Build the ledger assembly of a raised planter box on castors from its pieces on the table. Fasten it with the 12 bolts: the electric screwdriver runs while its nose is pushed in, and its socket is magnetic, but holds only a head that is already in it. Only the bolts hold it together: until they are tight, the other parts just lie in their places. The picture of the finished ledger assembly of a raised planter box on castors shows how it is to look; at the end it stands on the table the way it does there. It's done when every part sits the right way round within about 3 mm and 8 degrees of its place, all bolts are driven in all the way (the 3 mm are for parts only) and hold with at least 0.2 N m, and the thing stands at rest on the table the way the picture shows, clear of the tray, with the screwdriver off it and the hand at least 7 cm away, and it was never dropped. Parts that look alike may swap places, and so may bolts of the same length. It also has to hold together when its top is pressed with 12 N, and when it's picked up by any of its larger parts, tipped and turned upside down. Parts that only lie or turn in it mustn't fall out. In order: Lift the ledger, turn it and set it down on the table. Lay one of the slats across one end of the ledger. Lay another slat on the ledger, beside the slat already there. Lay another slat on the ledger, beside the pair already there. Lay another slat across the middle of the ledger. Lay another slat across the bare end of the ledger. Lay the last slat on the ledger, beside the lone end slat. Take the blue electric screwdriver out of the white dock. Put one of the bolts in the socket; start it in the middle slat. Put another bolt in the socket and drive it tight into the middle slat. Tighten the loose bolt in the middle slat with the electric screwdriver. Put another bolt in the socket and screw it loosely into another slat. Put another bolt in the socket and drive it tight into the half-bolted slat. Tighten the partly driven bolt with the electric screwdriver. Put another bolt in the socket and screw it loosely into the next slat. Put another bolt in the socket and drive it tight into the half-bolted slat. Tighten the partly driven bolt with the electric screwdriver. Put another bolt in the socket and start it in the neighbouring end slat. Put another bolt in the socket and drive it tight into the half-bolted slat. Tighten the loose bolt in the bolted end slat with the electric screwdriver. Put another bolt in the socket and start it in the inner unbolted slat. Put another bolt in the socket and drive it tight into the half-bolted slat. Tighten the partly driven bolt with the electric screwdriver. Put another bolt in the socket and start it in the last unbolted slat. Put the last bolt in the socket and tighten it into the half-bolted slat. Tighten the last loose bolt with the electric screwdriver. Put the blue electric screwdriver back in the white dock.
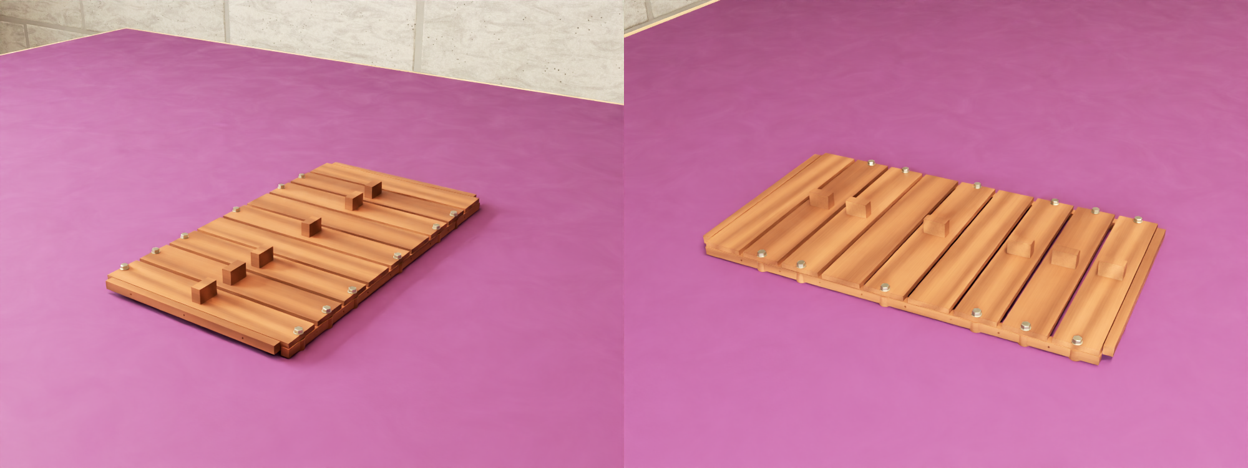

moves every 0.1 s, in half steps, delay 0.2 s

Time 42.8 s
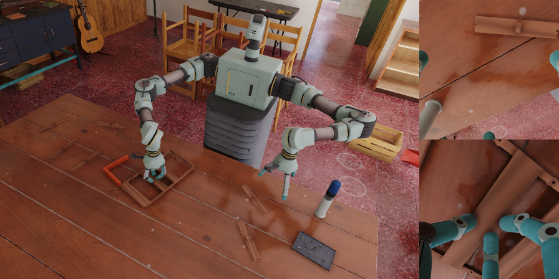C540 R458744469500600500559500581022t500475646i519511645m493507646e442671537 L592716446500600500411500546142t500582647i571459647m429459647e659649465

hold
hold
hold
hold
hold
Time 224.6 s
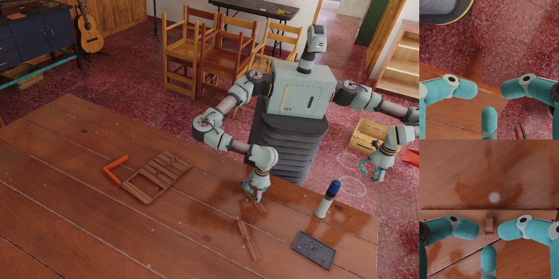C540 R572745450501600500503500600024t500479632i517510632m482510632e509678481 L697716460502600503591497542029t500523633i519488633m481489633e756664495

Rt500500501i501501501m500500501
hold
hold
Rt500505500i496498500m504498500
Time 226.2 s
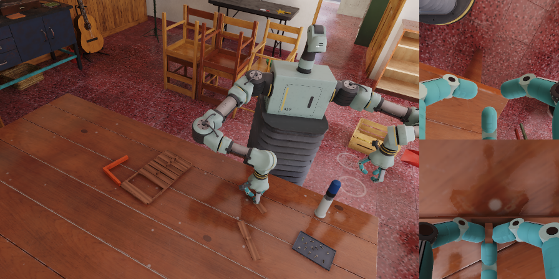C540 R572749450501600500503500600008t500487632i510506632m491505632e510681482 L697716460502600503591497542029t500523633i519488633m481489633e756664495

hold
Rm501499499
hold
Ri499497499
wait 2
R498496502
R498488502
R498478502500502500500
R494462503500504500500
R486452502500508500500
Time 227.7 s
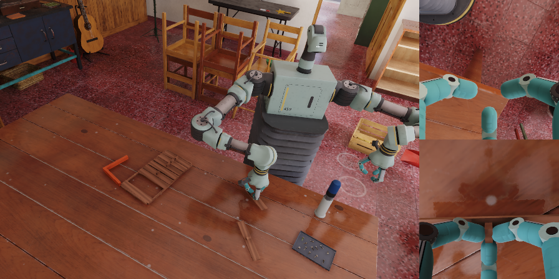C540 R570742450501600500507500600008t500487633i510506633m491505632e507677482 L697716460502600503591497542029t500523633i519488633m481489633e756664495

R382490509502570502500
R376492510500574502500m501500499
R376496510500574502500
R374496509500576500500
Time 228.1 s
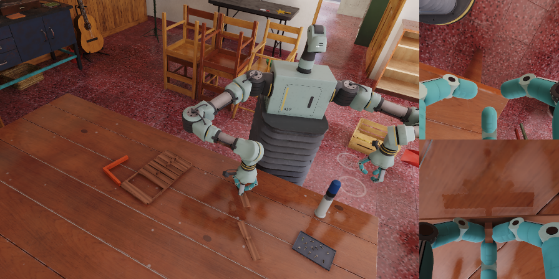C540 R554738450501600501540499592008t500487633i510506633m491505632e497674492 L697716460502600503591497542029t500523633i519488633m481489633e756664495

R376496508500576500500
R376494508500576500500
R378494508498574502500
R376496510500574502500m500499500
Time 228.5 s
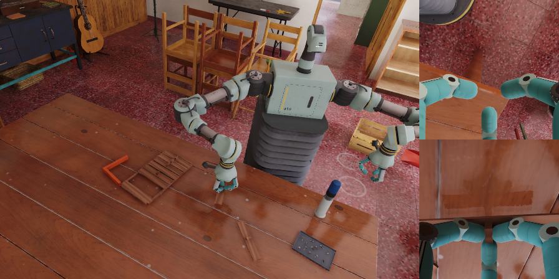C540 R532738452501600501576499565008t500487633i511506633m491505632e488673506 L697716460502600503591497542029t500523633i519488633m481489633e756664495

R378496510500574502500
R378496510500576502500
R378496508498576502500
R376496508498576502500
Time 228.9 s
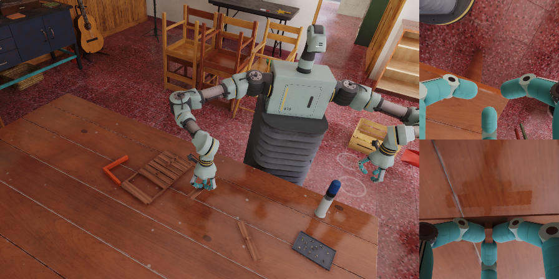C540 R511737453501600501597499526008t500487633i511506633m491505632e483671517 L697716460502600503591497542029t500523633i519488633m481489633e756664495

R376496508498576500500
R376496508500576500500
R378496508500576500500t500503498e498492502
R376496508500574502500
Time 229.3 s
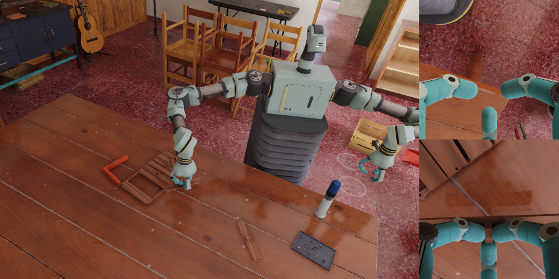C540 R489737454500600500598500480008t500487633i511506633m491505632e481670524 L697716460502600503591497542029t500523633i519488633m481489633e756664495

R376494508498574502500
R378496508498574502500
R384500507498572502500
R395506505500564502500
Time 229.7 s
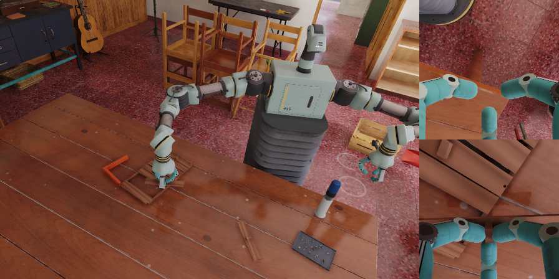C540 R468737455501600501579500439008t500487633i511506633m491505632e480669524 L697716460502600503591497542029t500523633i519488633m481489633e756664495

R418514505500552502500
R442520505500536502500
R468520505498522502500
R485518505
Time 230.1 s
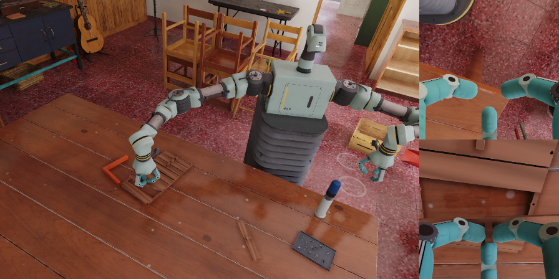C540 R449738456501600500550500413008t500487633i511506633m491505632e483671517 L697716460502600503591497542029t500523633i519488633m481489633e756664495

hold
R500504502500500502500
hold
hold
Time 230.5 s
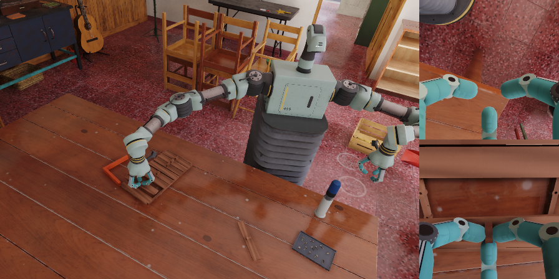C540 R444742457500600500541500409008t500487633i511506633m491505632e484673514 L697716460502600503591497542029t500523633i519488633m481489633e756664495

hold
hold
R503496504
hold
hold
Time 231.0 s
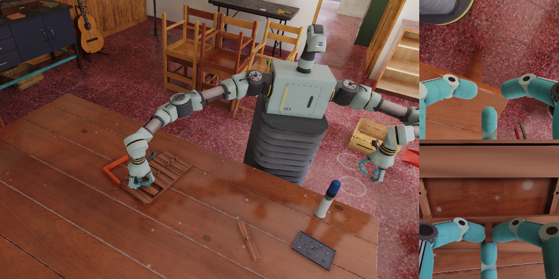C540 R445742456500600500541500409008t500487633i511506633m491505632e484673514 L697716460502600503591497542029t500523633i519488633m481489633e756664495

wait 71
R502504502498502500500
R502512502498504500500
R502520502496504499500
R500524502496504499500
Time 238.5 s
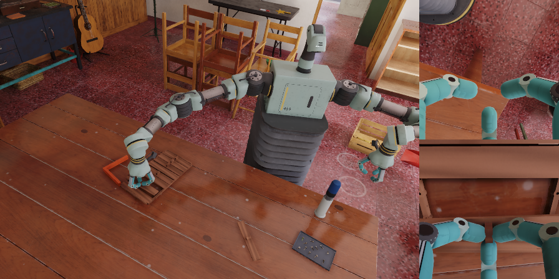C540 R445743456500600500541500409008t500487633i511506633m491505632e484673514 L697716460502600503591497542029t500523633i519488633m481489633e756664495

R502520502
R502514502
hold
Rt500502499i499498499
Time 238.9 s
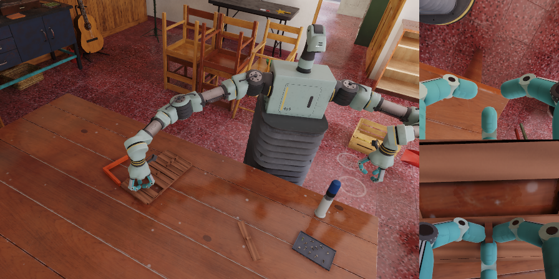C540 R444747456501600498539498408008t500487632i511506633m491505632e485675514 L697716460502600503591497542029t500523633i519488633m481489633e756664495

Rt500501500i500499500m499501500
Rt500497500i502501500m497502500
Rt500495500i504503500m495503500
Rt500495500i505503500m495503500
hold
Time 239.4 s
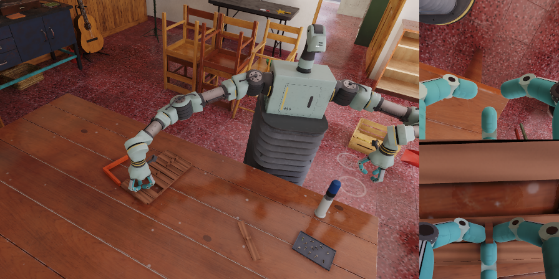C540 R445748456501600498539498408008t500487632i511506633m490505632e485675514 L697716460502600503591497542029t500523633i519488633m481489633e756664495

hold
hold
hold
hold
hold
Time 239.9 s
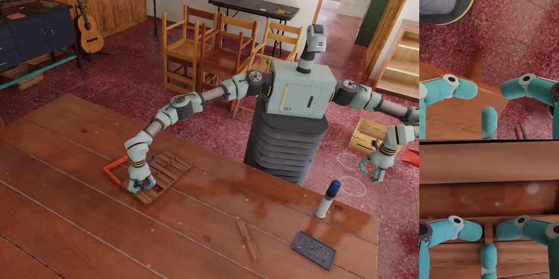C540 R445748456501600498539498408019t500483632i516509633m485508632e485675514 L697716460502600503591497542029t500523633i519488633m481489633e756664495

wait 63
R502494502
R501490504
R503482504
R503472504
R512462498500494500500
R523456490500486502500
R543460481500474502500t500499501i500501500m499501501
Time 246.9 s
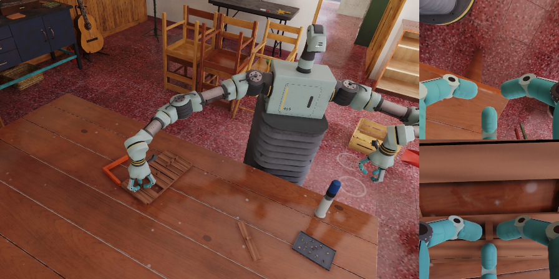C540 R445746456501600498539498408019t500483632i516509633m485508632e484674515 L697716460502600503591497542029t500523633i519488633m481489633e756664495

R566468469500460502500
R587478459500448500500t500499500i501501500m499501500
R599484451502440500500
R607488448502436500500t500499500
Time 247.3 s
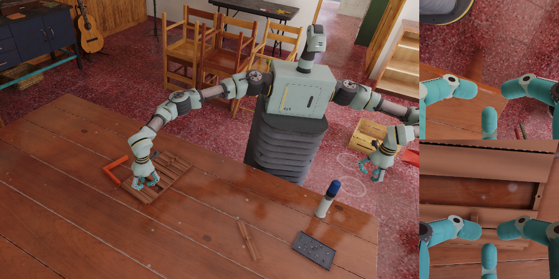C540 R450739453500600498550498414020t500482633i516509633m484509633e483671517 L697716460502600503591497542029t500523633i519488633m481489633e756664495

R609490448502434500500
R609492448500432500500t500499500m499501500
R609492448500432500500
R611494445500432500500t500499500i501500500
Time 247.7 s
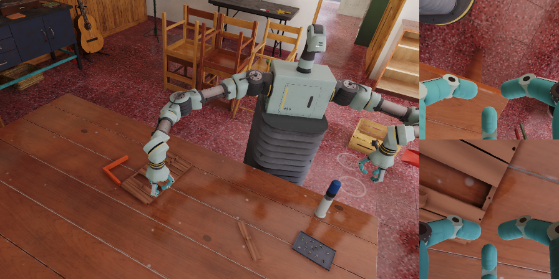C540 R468737445500600499578499438022t500481633i517510633m484509632e484671514 L697716460502600503591497542029t500523633i519488633m481489633e756664495

R611492445500434500500
R609492446500434500500m499500500
R609492448500434500500
R607492450500432500500t500499500i501501500
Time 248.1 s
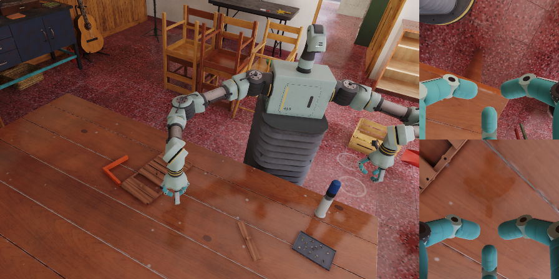C540 R486737435500600499597499474024t500480633i517510633m483510633e488672506 L697716460502600503591497542029t500523633i519488633m481489633e756664495

R607492450500432500500
R607490450500434500500m499501500
R607490448500434500500
R607490448500434500500t500499500
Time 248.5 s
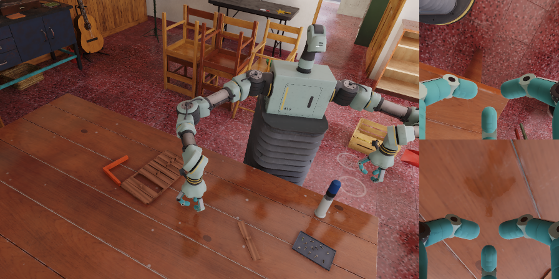C540 R505736426500600499599500514025t500479633i518510633m482510633e494671496 L697716460502600503591497542029t500523633i519488633m481489633e756664495

R607492448500434500500
R607492448500434500500i501500500
R607492448500434500500
R607492448500432500500t500499500i501501500m499500500
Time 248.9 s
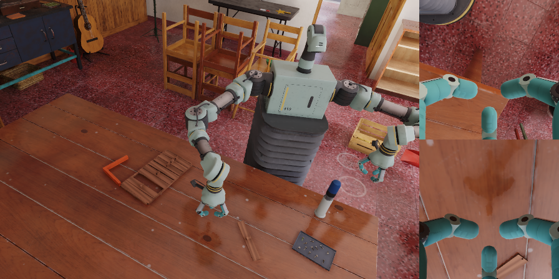C540 R523735416501600500586500551027t500478633i518511633m481511633e504670485 L697716460502600503591497542029t500523633i519488633m481489633e756664495

R607492450500432500500
R603496451500436500500
R596502454500440500500
R581510460500450500500
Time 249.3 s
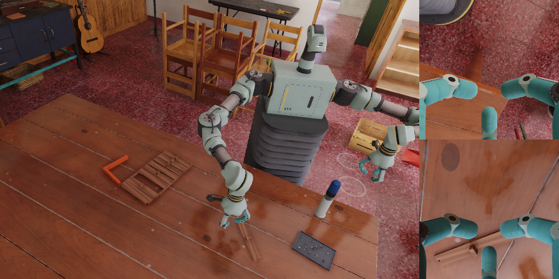C540 R542734407501600500559499581029t500478633i519511633m481511633e517669473 L697716460502600503591497542029t500523633i519488633m481489633e756664495

R560518470498462500500m500501500
R538522482498476500500
R519524493498486500500
R506518499
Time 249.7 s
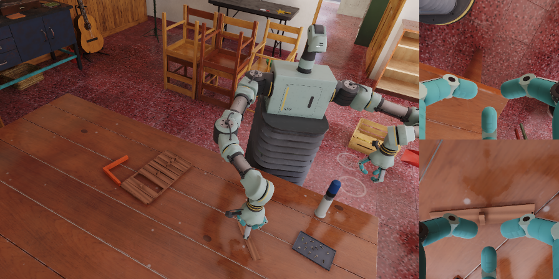C540 R557735399500600501530499595029t500477633i519512633m480511633e532668465 L697716460502600503591497542029t500523633i519488633m481489633e756664495

hold
hold
hold
hold
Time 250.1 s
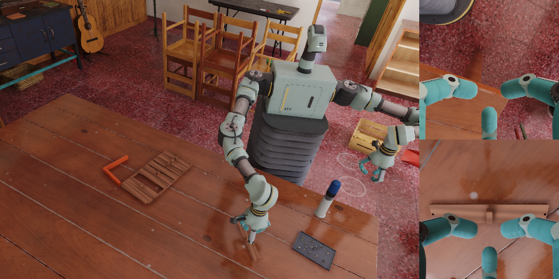C540 R560739398500600500524500597029t500477633i519512633m481512633e535670464 L697716460502600503591497542029t500523633i519488633m481489633e756664495

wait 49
R499502504
R499510504t500503500i498498500m502498500
R499522504t500502499i497498498m503498498
R498532502
R498538502t500501499i498499499m502499499
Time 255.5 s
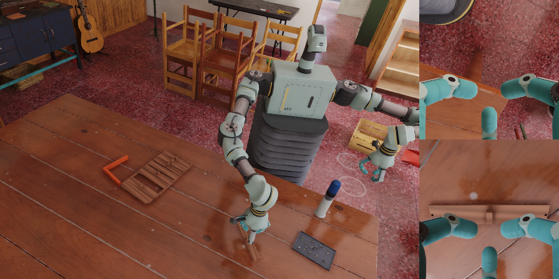C540 R560740398500600500524500597028t500478633i519511633m481511633e535671464 L697716460502600503591497542029t500523633i519488633m481489633e756664495

R498538502500500498500t500501500
R499530504
R499520504t500500501i501501501m499500501
R499510504
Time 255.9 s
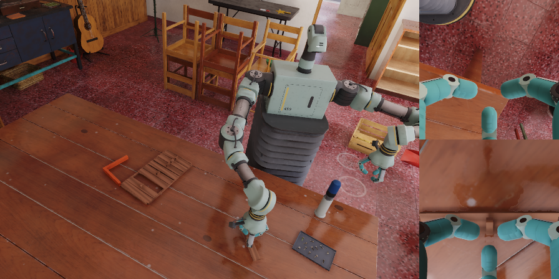C540 R560746398500600500524500597023t500480632i516509632m484510631e537675464 L697716460502600503591497542029t500523633i519488633m481489633e756664495

hold
hold
hold
Rt500505500i496497500m504498500
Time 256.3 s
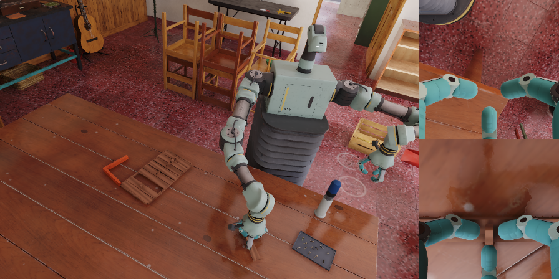C540 R560749398501600500524500597024t500480633i517510632m483510632e537676464 L697716460502600503591497542029t500523633i519488633m481489633e756664495

hold
Rt500505500i496497500m504498500
Rt500504500i496498500m504498500
Rt500504500i496498500m504498500
Rt500504500i496498500m504498500
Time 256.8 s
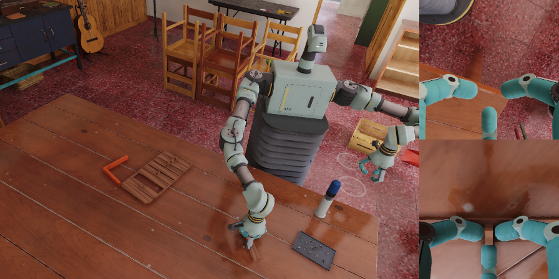C540 R560750398501600500524500597015t500485633i514508632m486508632e537676464 L697716460502600503591497542029t500523633i519488633m481489633e756664495

Rt500499500i498499500m504498500
Rt500501499i498499499m501499499
Rt500502498i498498497m501499498
Ri497498498
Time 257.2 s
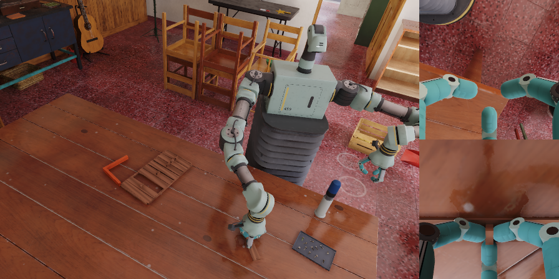C540 R560749398501600500524500597008t500488633i511507633m490506633e537676464 L697716460502600503591497542029t500523633i519488633m481489633e756664495

hold
Rt500502499m501500500
Ri498497498
hold
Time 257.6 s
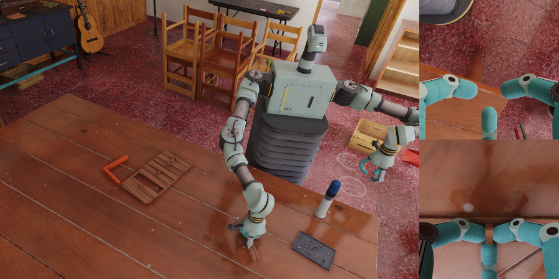C540 R560750398501600500524500597008t500488632i510507633m490505632e537676464 L697716460502600503591497542029t500523633i519488633m481489633e756664495

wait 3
Rm501499500
hold
R498492502
R500484502
R499470504
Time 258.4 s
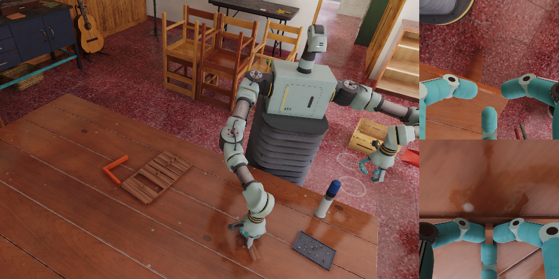C540 R560750398501600500524500597008t500488633i510506633m491505632e537676464 L697716460502600503591497542029t500523633i519488633m481489633e756664495

R493456507i498497498
R480448515500498500500
R466448526500494500500
R444458540500490500500
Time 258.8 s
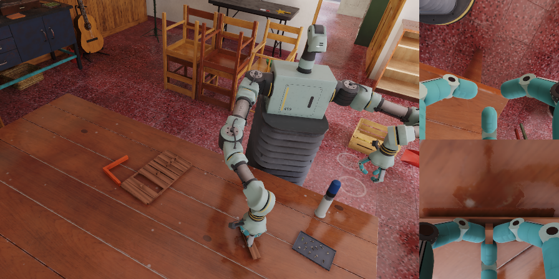C540 R559746398501600500524500597008t500488633i510506633m491505632e536674464 L697716460502600503591497542029t500523633i519488633m481489633e756664495

R421470549500486500500
R404484558502484500500
R395492564502482500500
R393494566500482500500
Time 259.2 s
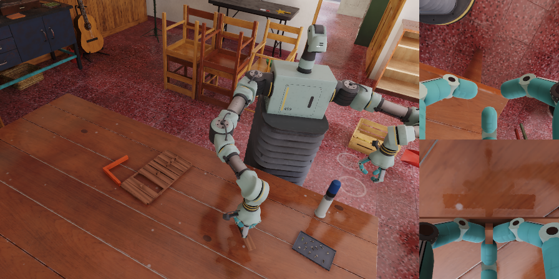C540 R552738403500600500520500598008t500488633i510506633m491505632e524669469 L697716460502600503591497542029t500523633i519488633m481489633e756664495

R394494568500480500500
R394496570500482500500
R396496570500480500500
R394496570500482500500
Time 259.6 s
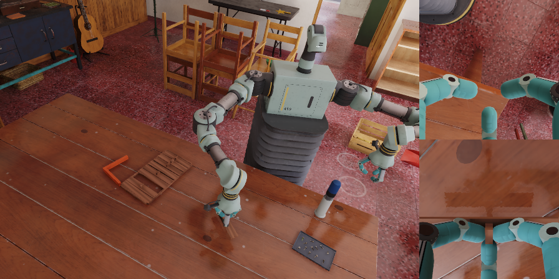C540 R533738414500600500509500600008t500488633i510506633m491505632e508668480 L697716460502600503591497542029t500523633i519488633m481489633e756664495

R394496568502480500500
R392496568502482500500
R394496568500482500500
R394496568500482502500
